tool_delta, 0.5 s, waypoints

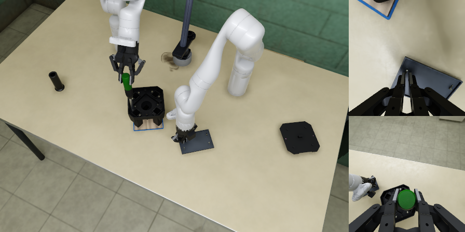R -176 893 713, -12 85 -51, -97 1 24, 31. L 48 1193 608, 0 100 0, 80 0 60, 6. Camera 1987, 0 85 52, 100 -1 0

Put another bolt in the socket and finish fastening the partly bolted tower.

R496500507500500500469 L500500500500500501502
